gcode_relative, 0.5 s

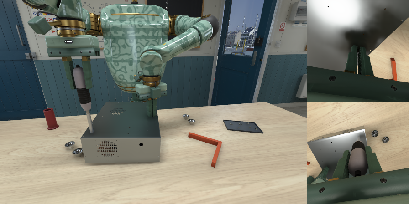R 571 -175 274, 3 0 -100, -11 -99 0, 31. L 462 31 120, 0 -1 -100, -32 95 -1, 5. Base. Camera 981 -32 364, -93 13 -35, 14 99 -1

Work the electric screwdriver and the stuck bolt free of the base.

T1 G91 G1 X0.0 Y0.0 Z0.0 A0.0 B0.0 C0.0 S21.2
T2 G91 G1 X0.0 Y0.0 Z0.0 A0.0 B0.0 C0.0 S3.2
